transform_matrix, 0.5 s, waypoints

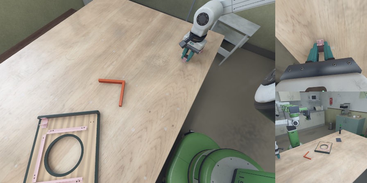R 505 -389 27, 0 1 -100, 98 -19 0, 21. Base. Head -57 63. Camera 476 142 533, 24 -38 -89, -84 -54 0
matrix: 0.189 0.982 -0.004 0.505 0.982 -0.189 0.007 -0.389 0.006 -0.005 -1.000 0.027; gripper: 0.021
base: 0.000 0.000 0.000
head: -1.000 1.104

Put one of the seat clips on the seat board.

matrix: 0.156 0.988 -0.003 0.521 0.988 -0.155 0.006 -0.370 0.005 -0.004 -1.000 0.086; gripper: 0.016
